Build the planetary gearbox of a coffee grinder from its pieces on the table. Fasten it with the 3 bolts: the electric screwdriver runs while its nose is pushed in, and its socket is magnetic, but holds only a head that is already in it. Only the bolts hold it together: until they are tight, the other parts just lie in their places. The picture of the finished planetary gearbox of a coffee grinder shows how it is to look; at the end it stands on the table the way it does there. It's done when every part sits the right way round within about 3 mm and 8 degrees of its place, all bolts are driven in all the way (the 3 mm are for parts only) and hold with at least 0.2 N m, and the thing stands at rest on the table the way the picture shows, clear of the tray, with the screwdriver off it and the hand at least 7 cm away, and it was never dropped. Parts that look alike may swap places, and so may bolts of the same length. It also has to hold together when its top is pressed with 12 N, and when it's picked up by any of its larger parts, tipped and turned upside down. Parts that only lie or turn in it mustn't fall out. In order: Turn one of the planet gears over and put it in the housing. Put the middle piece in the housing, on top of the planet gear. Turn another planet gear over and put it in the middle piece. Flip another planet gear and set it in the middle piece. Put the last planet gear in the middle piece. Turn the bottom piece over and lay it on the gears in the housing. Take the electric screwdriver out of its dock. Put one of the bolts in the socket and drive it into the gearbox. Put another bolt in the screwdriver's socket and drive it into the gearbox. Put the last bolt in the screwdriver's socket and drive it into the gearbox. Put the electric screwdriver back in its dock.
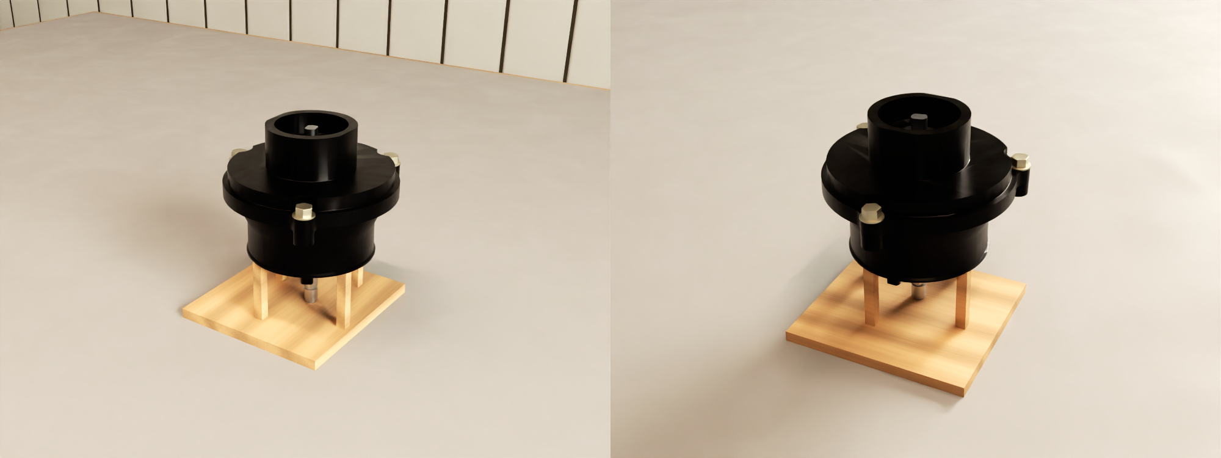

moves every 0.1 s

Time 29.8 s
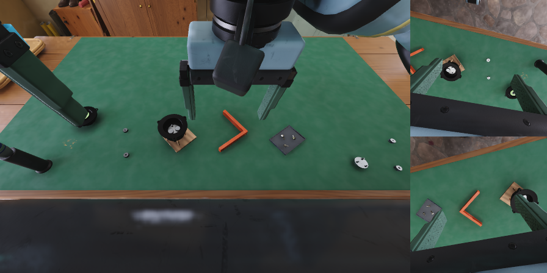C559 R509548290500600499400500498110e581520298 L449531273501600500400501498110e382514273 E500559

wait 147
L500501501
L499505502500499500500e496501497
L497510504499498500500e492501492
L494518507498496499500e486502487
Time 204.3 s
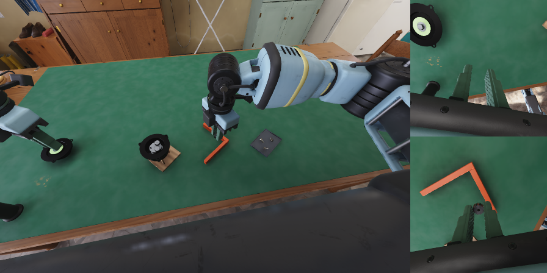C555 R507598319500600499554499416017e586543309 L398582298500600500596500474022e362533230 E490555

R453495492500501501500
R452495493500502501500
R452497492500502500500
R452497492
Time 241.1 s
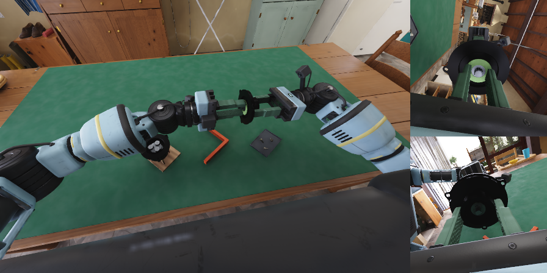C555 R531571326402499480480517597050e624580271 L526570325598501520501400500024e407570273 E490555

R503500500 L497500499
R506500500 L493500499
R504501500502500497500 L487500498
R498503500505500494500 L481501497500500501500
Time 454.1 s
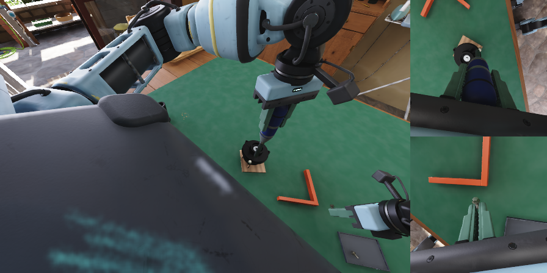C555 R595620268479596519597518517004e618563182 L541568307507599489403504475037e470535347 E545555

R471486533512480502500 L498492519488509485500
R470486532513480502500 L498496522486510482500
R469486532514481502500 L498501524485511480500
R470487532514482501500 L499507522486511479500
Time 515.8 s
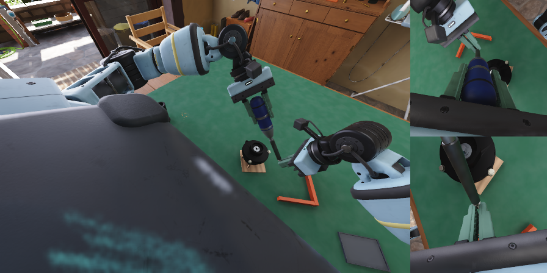C555 R564611301477595521570501572004e604572219 L542578320547572448414551493037e442557347 E545555

R497496502
R497496502
R497496502
R497495502
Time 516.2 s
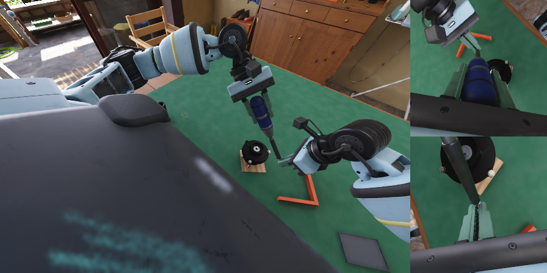C555 R563610302477595521570501572004e603572219 L542578320547571448414551493037e442557347 E545555

hold
hold
hold
R499498501
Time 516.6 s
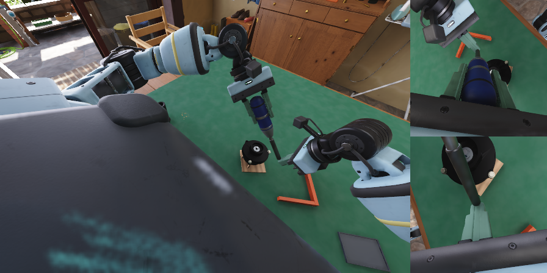C555 R563609302477595521570501572000e603572220 L542578320547571448414551493037e442557347 E545555

hold
R498498501
hold
hold
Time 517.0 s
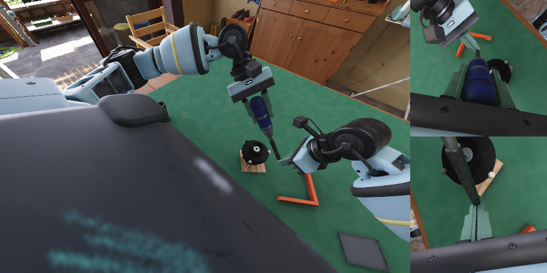C555 R563609302477595521570501572001e603572220 L542578320547572448414551493037e442557347 E545555

hold
hold
hold
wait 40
R499499500
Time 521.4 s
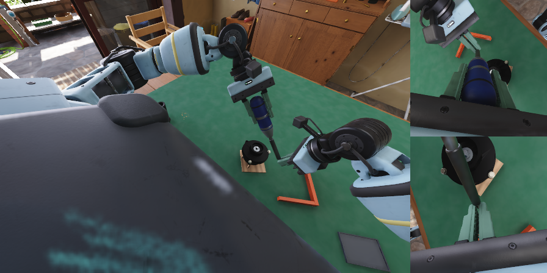C555 R563609302477595521570501572004e603572220 L542578320547572448414551493037e442557347 E545555

R499501499501500501514
R500502499501500501510
R501502499
hold
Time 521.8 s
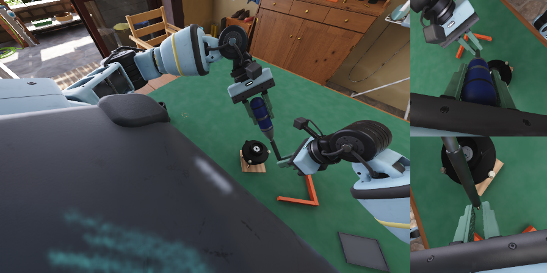C555 R563610302476595522570501572014e603572219 L543579320547571448415551493037e442558347 E545555

R500501499
hold
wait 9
R500499500
R500497499 L499498501
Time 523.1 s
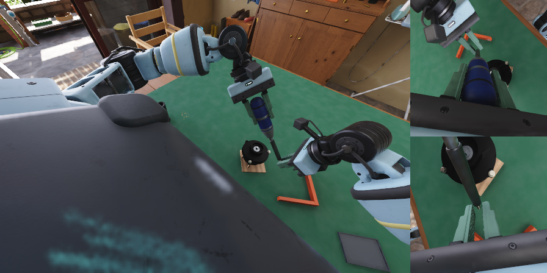C555 R563610302476595522570501572014e604573219 L543579320547571448415551493037e442558347 E545555

R501494498 L498496502
R502489497 L497493504
R502485497501500502486 L496490505501501500500
R498480498505500505500 L495484505505502502500
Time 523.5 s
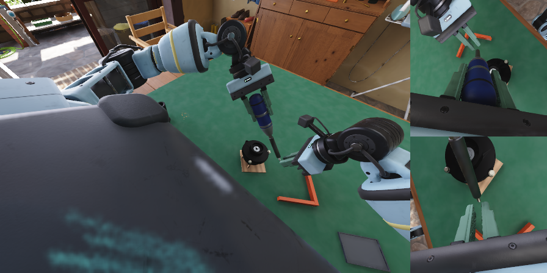C555 R564606301475594523570501572004e605571218 L541576321547572448414551494037e441556347 E545555

R493476500509499508500 L495477505508504504500
R487476502513499513500 L496469505513507506500
R482479505515500516500 L497465506516509509500
R479484508515500515500 L499466505519511511500
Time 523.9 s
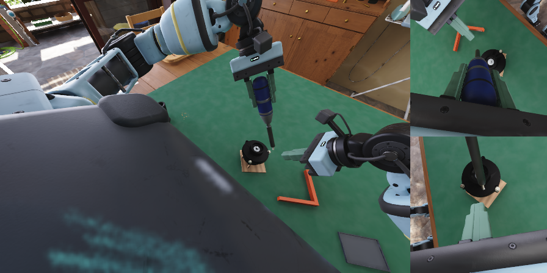C555 R560597301461585536569501572000e607574212 L539566324537582457411544508037e449547349 E545555

R480492510512500513500 L501472505520513512500
R482503513508500509500 L502486505520514513500e535468495
R484512514505500504500 L503502506519513513500e527469494
R484518514 L502517506516511512500e518475495
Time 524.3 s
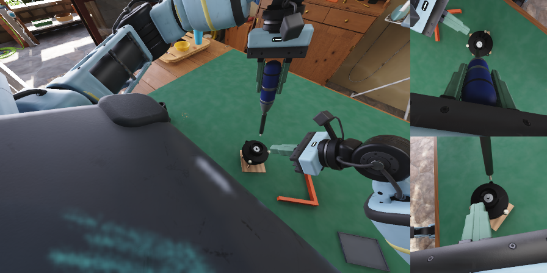C555 R551596307448571548569501572000e603582211 L540558326510598482409516538037e464533348 E545555

R484521514 L501526504512509510500e513487496
R486517512 L500526502507506506500
R489513510 L500522500503503503500
R492511506 L499519500501501501500
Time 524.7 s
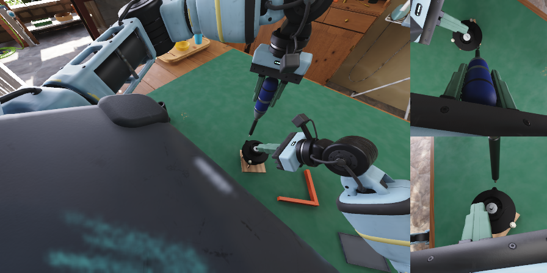C555 R544603312448570549569501572000e598585215 L540569327498600493412501548037e468531347 E545555

R496506504 L500512501
L500507500
L500504499
L500501500
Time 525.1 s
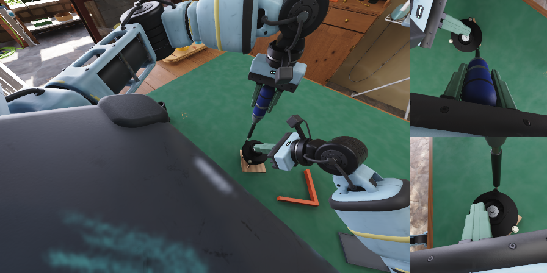C555 R543605313448570549569501572000e597586216 L540573327498600494412501548037e467533347 E545555

R500500500
hold
L500499500
hold
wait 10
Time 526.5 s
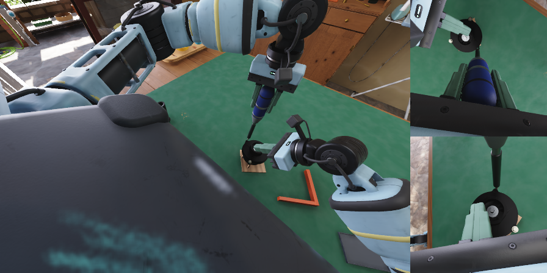C555 R543605313448570549569501572000e597586216 L540574327498600494412501548037e467533347 E545555

hold
hold
hold
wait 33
R500502500
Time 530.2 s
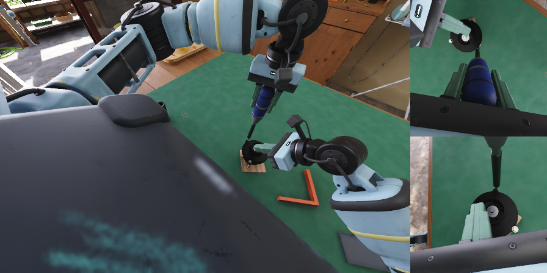C555 R543605313448570549569501572000e597586216 L540574327498600494412501548037e467533347 E545555

R500505500500500501500
R500506500
R501506499
R500507499
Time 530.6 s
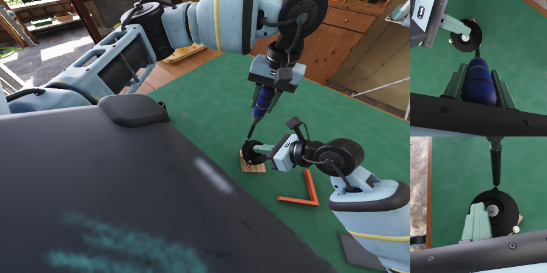C555 R543607313448570549569501572000e596587215 L540574327498600494412501548037e467533347 E545555

R500507500
R500507500
R500508500
R500510499
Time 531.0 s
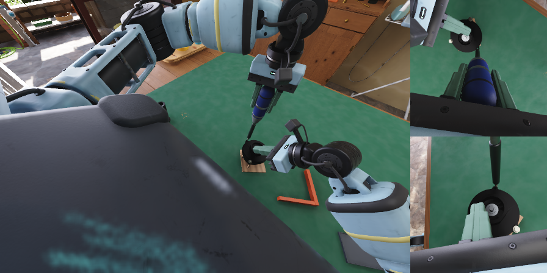C555 R543608313447569550569501572000e596588215 L540574328498600494412501548037e467533347 E545555

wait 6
R500511499
hold
hold
hold
L500500500
